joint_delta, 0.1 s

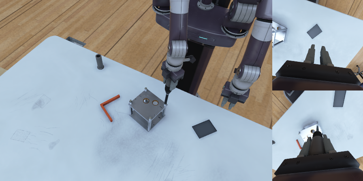R joints -30 32 25 85 -2 38 59, 441 29 1074, 1 -1 -100, 46 89 0, 38. L joints 17 17 43 93 0 27 -13, 403 295 1049, 0 0 -100, -7 100 0, 22. Torso joints 872. Base. Camera 1037 190 1863, -50 -29 -81, -49 87 0

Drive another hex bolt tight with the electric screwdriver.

R499499500499499504592462 L500499500501499499501500 B500500500
